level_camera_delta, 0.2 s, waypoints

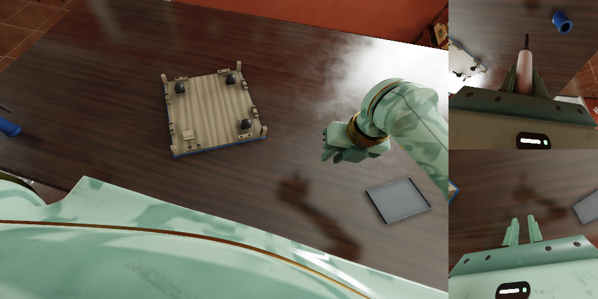R 276 458 199, 0 100 0, 98 0 -21, 20. L -590 276 333, 16 95 28, -89 1 46, 30. Base. Camera 1321, 0 90 44, 100 0 0

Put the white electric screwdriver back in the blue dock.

R500500500 L449494505500500501470 B500500500
